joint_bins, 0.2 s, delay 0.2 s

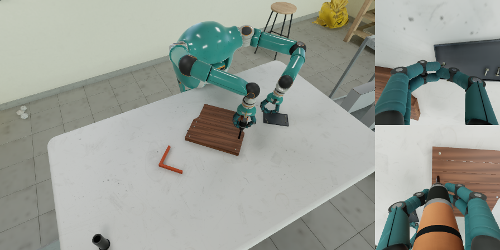R joints 138 48 -110 77 -60 75 -1, 591 -105 152, 1 1 -100, -66 -76 -1, 25, tips 0 -22 145, 12 22 146, -12 19 146. L joints 96 66 -69 103 -85 78 100, 502 153 38, -6 -20 -98, 73 66 -18, 0, tips 0 6 129, 12 -3 130, -12 -3 130. Torso joints 375. Base. Camera 1151 -687 1065, -58 27 -77, 44 90 -1

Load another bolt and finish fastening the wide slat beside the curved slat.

127 128 128 127 128 128 127 21 128 128 128 128 128 128 128 128 128 124 132 135 135 132 122 80 0 128 128 128 128 128 128 128 128 128 128 128 128 128
